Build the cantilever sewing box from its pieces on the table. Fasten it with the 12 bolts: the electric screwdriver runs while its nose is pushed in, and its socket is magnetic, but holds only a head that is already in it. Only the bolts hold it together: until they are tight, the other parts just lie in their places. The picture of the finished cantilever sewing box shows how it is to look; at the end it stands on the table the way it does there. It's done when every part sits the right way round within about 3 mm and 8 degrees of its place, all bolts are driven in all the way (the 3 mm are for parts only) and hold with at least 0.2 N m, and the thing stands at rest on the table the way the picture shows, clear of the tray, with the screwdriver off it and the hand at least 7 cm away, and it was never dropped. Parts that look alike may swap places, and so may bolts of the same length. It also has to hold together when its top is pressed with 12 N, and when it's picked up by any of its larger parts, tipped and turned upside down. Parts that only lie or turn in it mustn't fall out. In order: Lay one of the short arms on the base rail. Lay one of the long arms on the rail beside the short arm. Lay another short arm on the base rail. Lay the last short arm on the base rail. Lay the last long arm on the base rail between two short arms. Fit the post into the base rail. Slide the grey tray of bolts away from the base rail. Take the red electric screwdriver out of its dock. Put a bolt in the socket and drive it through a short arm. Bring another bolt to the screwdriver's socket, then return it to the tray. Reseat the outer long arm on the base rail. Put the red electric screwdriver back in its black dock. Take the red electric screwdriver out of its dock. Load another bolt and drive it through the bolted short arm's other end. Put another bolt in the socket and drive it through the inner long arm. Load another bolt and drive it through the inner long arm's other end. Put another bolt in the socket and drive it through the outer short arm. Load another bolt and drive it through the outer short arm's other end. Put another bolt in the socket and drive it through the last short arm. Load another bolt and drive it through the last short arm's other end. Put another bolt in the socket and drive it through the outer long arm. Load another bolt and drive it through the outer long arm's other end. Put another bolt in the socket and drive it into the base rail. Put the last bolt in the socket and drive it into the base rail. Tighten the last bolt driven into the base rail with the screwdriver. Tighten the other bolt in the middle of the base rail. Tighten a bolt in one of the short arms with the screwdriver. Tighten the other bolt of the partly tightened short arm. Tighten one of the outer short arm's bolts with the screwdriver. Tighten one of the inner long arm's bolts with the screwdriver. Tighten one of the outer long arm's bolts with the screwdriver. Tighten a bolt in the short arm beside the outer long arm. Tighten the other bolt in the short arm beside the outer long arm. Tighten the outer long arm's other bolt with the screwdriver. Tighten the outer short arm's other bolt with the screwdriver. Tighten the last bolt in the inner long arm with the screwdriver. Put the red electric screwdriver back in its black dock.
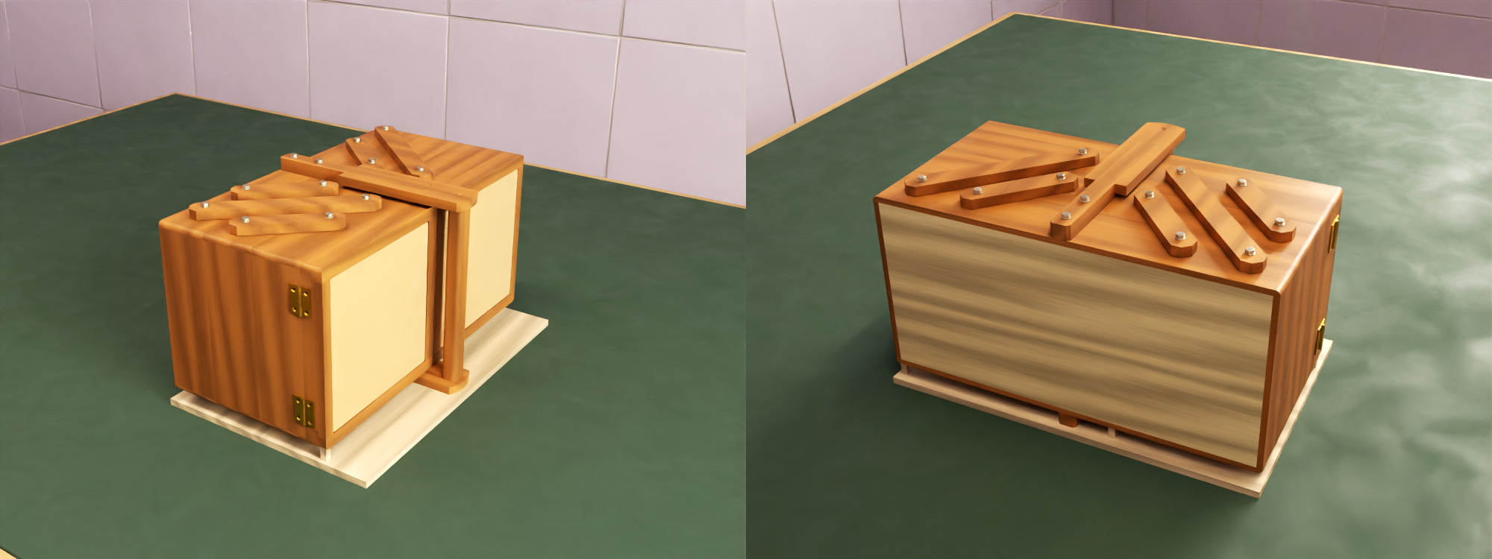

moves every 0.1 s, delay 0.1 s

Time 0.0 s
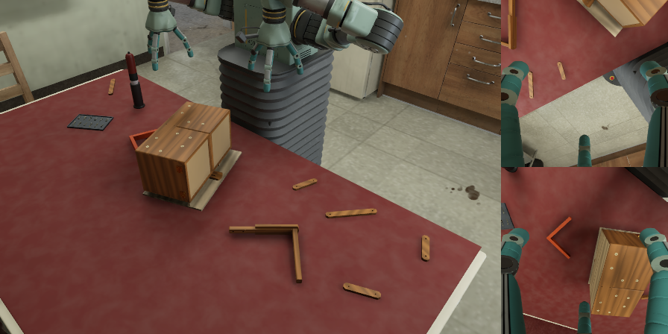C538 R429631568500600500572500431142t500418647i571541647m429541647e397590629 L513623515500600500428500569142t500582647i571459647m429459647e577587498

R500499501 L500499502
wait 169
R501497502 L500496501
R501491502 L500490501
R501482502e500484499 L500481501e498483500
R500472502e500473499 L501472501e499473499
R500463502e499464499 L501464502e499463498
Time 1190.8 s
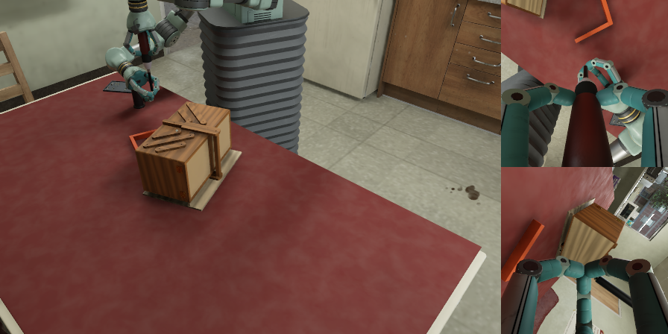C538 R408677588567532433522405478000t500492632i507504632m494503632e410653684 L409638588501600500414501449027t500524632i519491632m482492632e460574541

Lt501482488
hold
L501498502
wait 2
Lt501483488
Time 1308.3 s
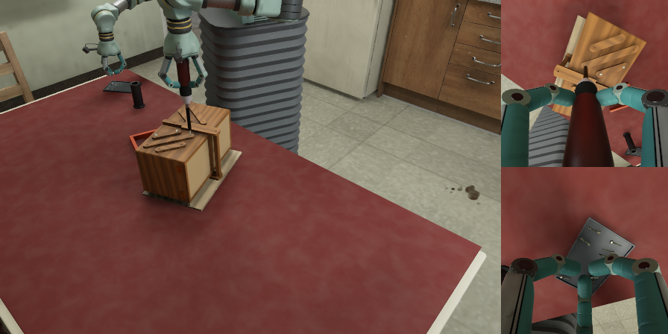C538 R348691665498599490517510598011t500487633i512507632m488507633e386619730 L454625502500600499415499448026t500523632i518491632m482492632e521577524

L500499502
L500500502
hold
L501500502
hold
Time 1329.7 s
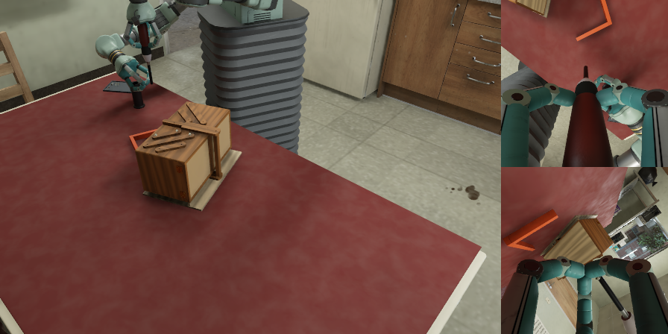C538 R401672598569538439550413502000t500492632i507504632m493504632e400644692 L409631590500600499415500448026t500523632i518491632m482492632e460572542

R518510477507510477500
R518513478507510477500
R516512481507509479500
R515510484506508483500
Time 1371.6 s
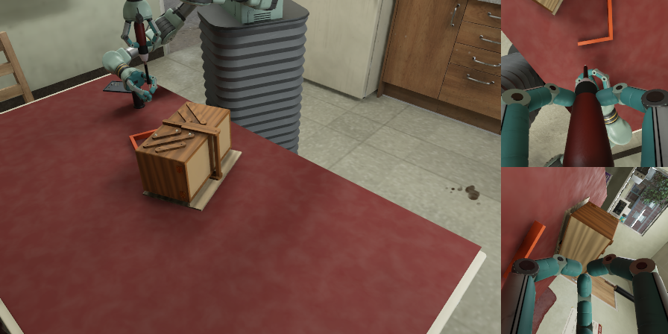C538 R405677592570527434517404480008t500488633i511506633m490506633e406650687 L408628582500600499431500428026t500523632i518491632m482491632e464570540

R481485543523496512500 L500489435499506501500
R480487543524498512500t500499500m499501500 L502489434499506501500
R480492544524499513500 L505488434499505501500i481512484
R479498544524500513500 L507489434499505500500
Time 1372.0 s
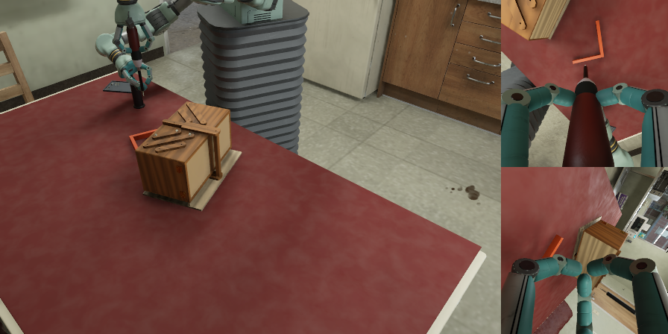C538 R399674604568549445529413459008t500488633i511506633m490506633e398643696 L407625563500600499426499432026t500523632i518491632m482491632e472569535

R477503546524501514500 L509488434499505500500
R476506546523502514500i501501500 L510489435499506499500
R475508547523503515500 L512489435499506500500
R474509547522504515500 L514489435499506500500
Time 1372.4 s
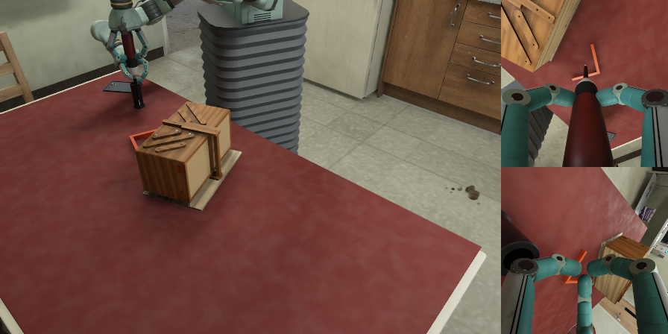C538 R392675618560569459539431439010t500487633i511506633m489507633e392635703 L408623543500600499423499436026t500523632i518491632m482491632e479568533

R474510547522506515500 L517489436499505500500
R474511547521507516500t500499500m499500500 L519488436499505500500
R475512548520508517500 L522489437500505499500
R475513549519508517500 L524489438500505499500
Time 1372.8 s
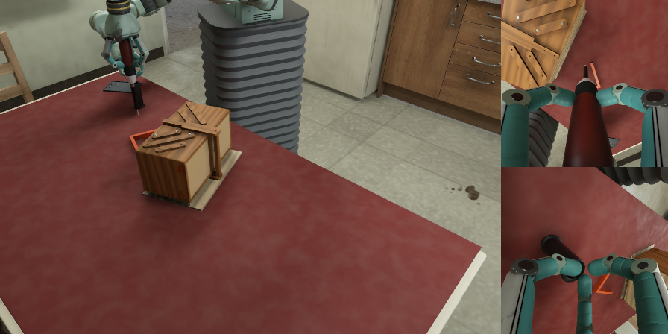C538 R383679634544586476544456422011t500487633i512507633m488507633e388627712 L413620520500600498419499441026t500523632i518491632m482491632e484567531

R474513549518509518500 L526491438500505499500
R474513550518510518500 L526495441500505500500
R473514550517511519500 L525504448500505500500
R473514550516511519500e500496523 L521512459500504500500
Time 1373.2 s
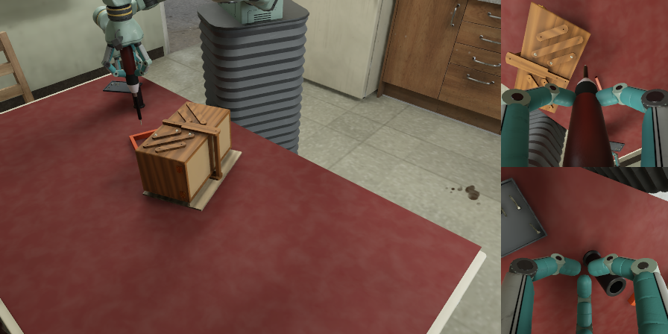C538 R376684647529595489543477413012t500486633i512507633m488507633e387624719 L419618503501600499417500445026t500523632i518491632m482491632e484566531

R472515551514512519500 L514516474499503500500
R472514549513511519500 L508514487
R476512543511510517500
R481508534509508514500
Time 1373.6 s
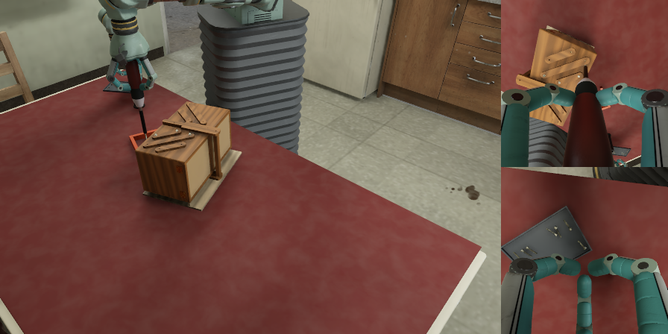C538 R366689664507600504533501406012t500486633i512507633m488507633e387623728 L424623492501600499414500448026t500523632i518491632m482491632e484570530

R488504522 L501499502
R494501512503503505500
hold
hold
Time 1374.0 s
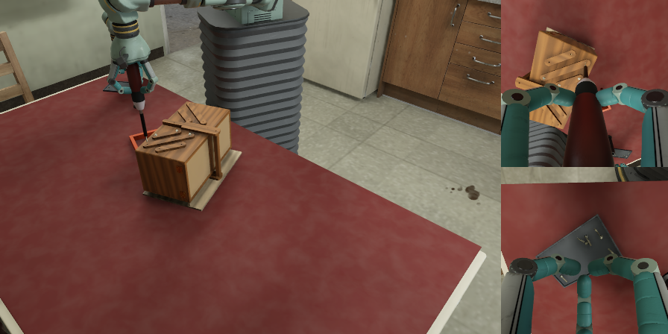C538 R362691670498599510527510404012t500486633i512507633m488507633e387622731 L424624492501600499414500448026t500523632i518491632m482491632e484571530

hold
hold
hold
hold
hold
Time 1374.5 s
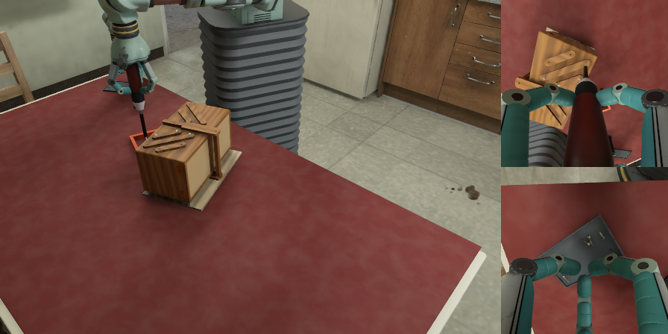C538 R361691671497599510527511404012t500486633i512507633m488507633e387622731 L424624492501600499414500448026t500523632i518491632m482491632e484570530

R501499501
hold
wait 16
L501497501
L501498500
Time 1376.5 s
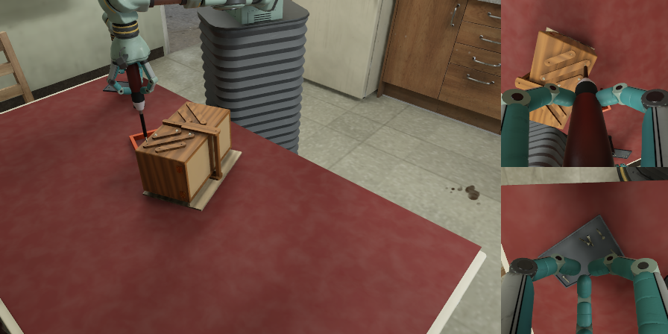C538 R361691671497599510527510404012t500486633i512507633m488507633e387622731 L424624492501600499414500448026t500523632i518491632m482491632e484570530

L501499499
hold
L501500500m516511487
L501500501
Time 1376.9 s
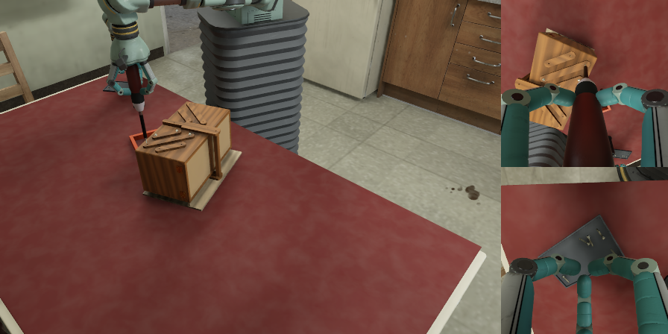C538 R361691671497599510527510404012t500486633i512507633m488507633e387622731 L423624491501600499414500448026t500523632i518491632m482491632e484571530

L502500502
L502500502
L502500503
hold
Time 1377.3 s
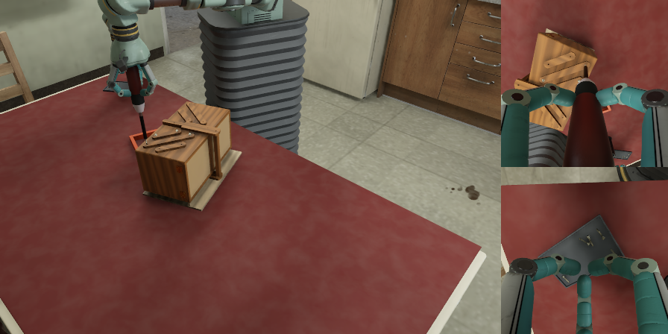C538 R361691671497599510527510404012t500486633i512507633m488507633e387622731 L424625491501600499414500448026t500523632i518491632m482492632e484571530

L501500503
L501500503
L501500503
L501500503
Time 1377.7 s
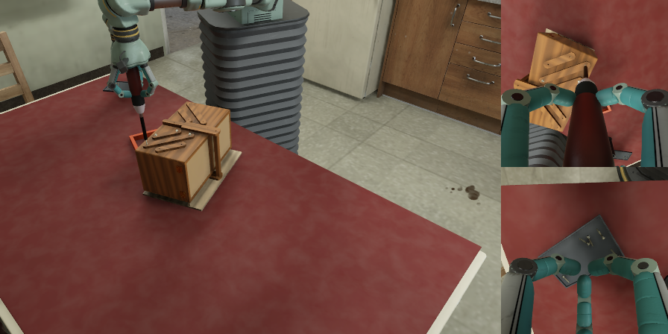C538 R361691671497599510527510404012t500486633i512507633m488507633e387622731 L424626491501600499414500448026t500523632i518491632m482492632e484572529

L501500503
hold
L501500503
L500500503
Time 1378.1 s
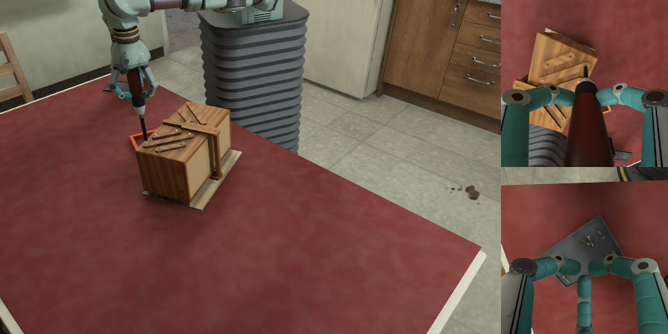C538 R361691671497599510527510404012t500486633i512507633m488507633e387622731 L424627491501600499414500448026t500523632i518491632m482492632e484572529

hold
L500500502
L501499502
L501500502
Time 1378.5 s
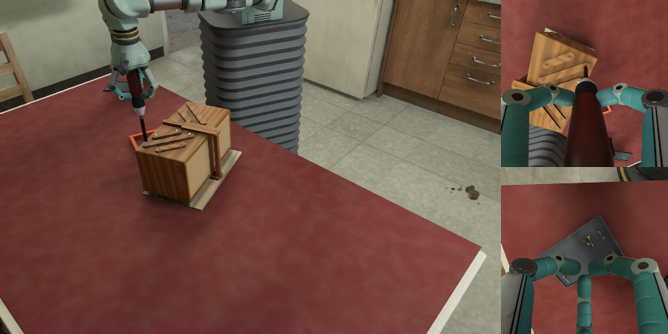C538 R361691671497599510527510404012t500486633i512507633m488507633e387622731 L423628491501600499414500448026t500523632i518491632m482492632e484573529

hold
L501500502
hold
hold
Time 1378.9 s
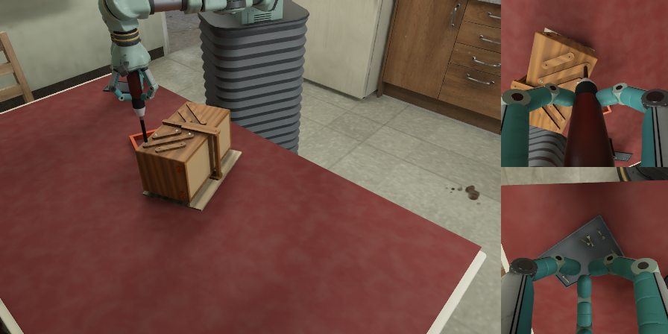C538 R361691671497599510527510404012t500486633i512507633m488507633e387622731 L423628491501600499414500448026t500523632i518491632m482492632e484573529

hold
hold
hold
hold
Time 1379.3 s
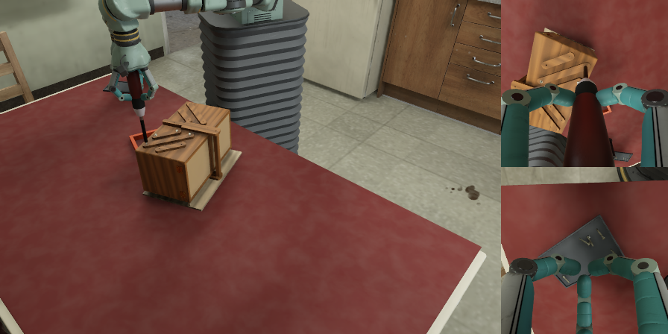C538 R361691671497599510527510404012t500486633i512507633m488507633e387622731 L423628491501600499414500448026t500523632i518491632m482492632e484573529

hold
hold
hold
hold
hold
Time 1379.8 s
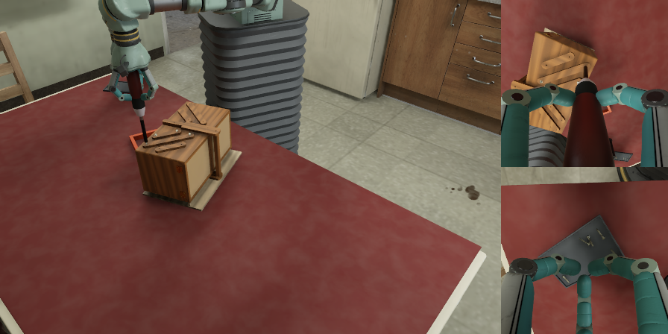C538 R361691671497599510527510404012t500486633i512507633m488507633e387622731 L423628491501600499414500448026t500523632i518491632m482492632e484573529

L501498501
L501498500
L501498499
L502498500t500484489
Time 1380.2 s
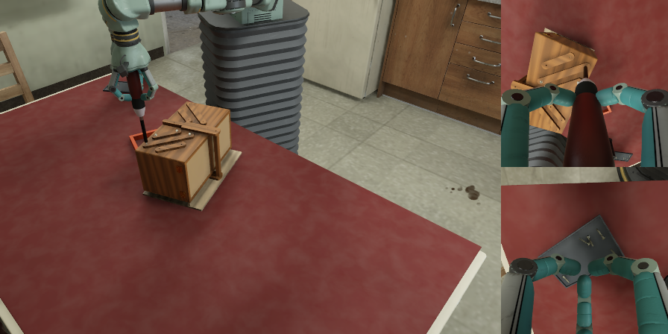C538 R361691671497599510527510404012t500486633i512507633m488507633e387622731 L423628491501600499414500448026t500523632i518491632m482492632e484573529

L503498501
L503497502
L503497503
L502497504
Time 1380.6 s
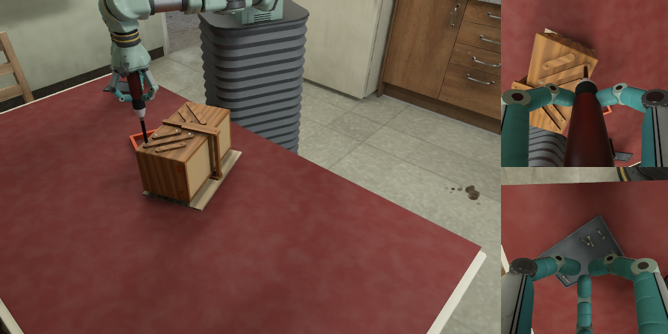C538 R361691671497599510527510404012t500486633i512507633m488507633e387622731 L424629491501600499414500448026t500523632i518491632m482492632e484573529

L501497505
L500497504
hold
L500497501
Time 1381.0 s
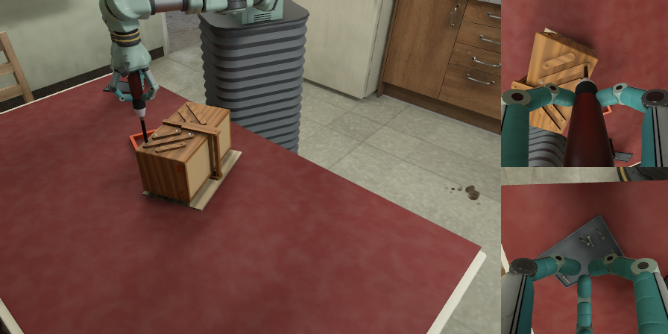C538 R361691671497599510527510404012t500486633i512507633m488507633e387622731 L424629491500600499414500448026t500523632i518491632m482492632e485573529

hold
L501498500
hold
L502497501
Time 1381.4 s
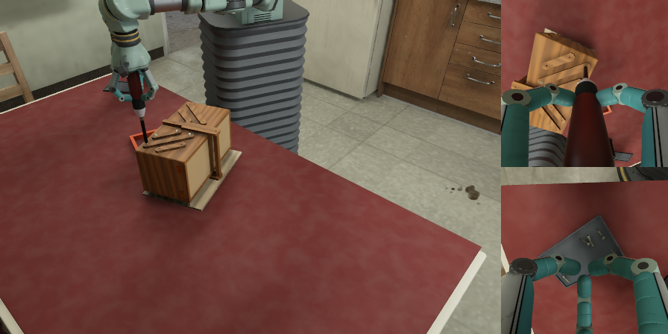C538 R361691671497599510527510404012t500486633i512507633m488507633e387622731 L423629491501600499414500448026t500523632i518491632m482492632e484573529

L503497502
L503497503
L502497504
hold
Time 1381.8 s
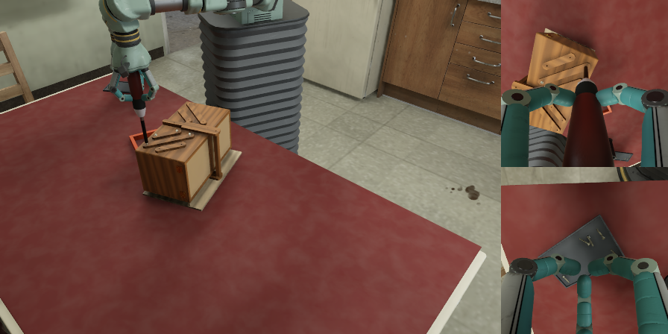C538 R361691671497599510527510404012t500486633i512507633m488507633e387622731 L424629491501600499414500448026t500523632i518491632m482492632e484573529

L501498503
hold
L501498502
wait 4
L501498502
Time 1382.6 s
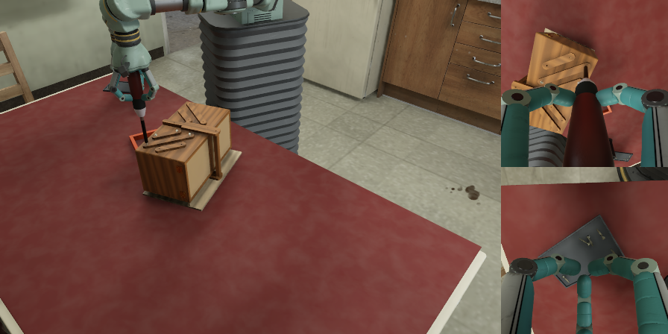C538 R361691671497599510527510404012t500486633i512507633m488507633e387622731 L424629491500600499414500448026t500523632i518491632m482492632e485573529

hold
hold
hold
hold
hold
hold
hold
hold
hold
hold
hold
hold
hold
hold
hold
Lm517510487
hold
hold
hold
hold
hold
hold
hold
hold
hold
hold
hold
hold
hold
hold
hold
Lm517510488
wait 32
R501500502
R502507506
R502516511 L501499502
